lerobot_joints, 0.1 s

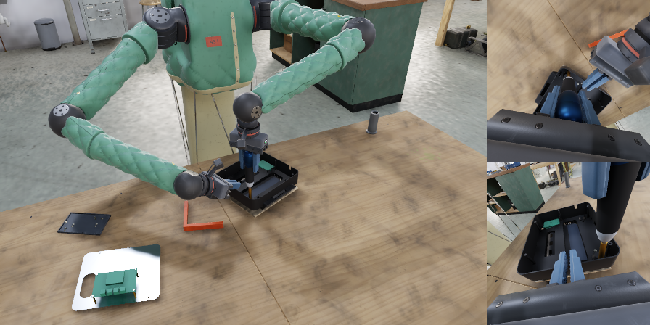R joints 59 54 -76 96 -46 66 -89, 706 -185 97, -31 83 -46, 94 35 0, 7. L joints 95 12 -103 90 -85 78 27, 761 -153 199, 0 1 -100, -77 -64 0, 34. Torso joints 686. Camera 1693 -548 913, -76 31 -57, 39 92 -2
{"right_j1.pos": 58.6, "right_j2.pos": 53.5, "right_j3.pos": -76.4, "right_j4.pos": 96.1, "right_j5.pos": -45.9, "right_j6.pos": 66.1, "right_j7.pos": -89.3, "right_grip.pos": 7, "left_j1.pos": 95.0, "left_j2.pos": 11.8, "left_j3.pos": -102.8, "left_j4.pos": 90.0, "left_j5.pos": -85.4, "left_j6.pos": 78.3, "left_j7.pos": 27.0, "left_grip.pos": 31, "t1.pos": 686.2}

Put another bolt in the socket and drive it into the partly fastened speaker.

{"right_j1.pos": 58.3, "right_j2.pos": 53.3, "right_j3.pos": -76.4, "right_j4.pos": 95.8, "right_j5.pos": -46.3, "right_j6.pos": 65.7, "right_j7.pos": -89.6, "right_grip.pos": 8, "left_j1.pos": 94.8, "left_j2.pos": 11.9, "left_j3.pos": -103.0, "left_j4.pos": 90.0, "left_j5.pos": -85.6, "left_j6.pos": 78.1, "left_j7.pos": 27.0, "left_grip.pos": 0, "t1.pos": 685.9}
